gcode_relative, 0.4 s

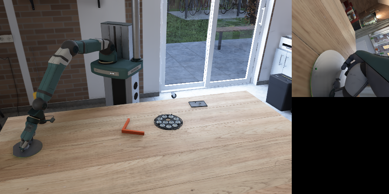R 794 -12 8, 16 -31 -94, 92 40 3, 23, tips 17 21 107, 16 74 107, 6 44 74. Base. Camera 1394 1016 803, -79 -42 -45, -46 89 -1

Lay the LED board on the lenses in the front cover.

G91 G1 X-0.1 Y0.0 Z-0.7 A0.0 B0.0 C0.0 S14.8
M100 (thumb) 0.1 5.2 0.0
M100 (index) 0.4 -7.6 0.1
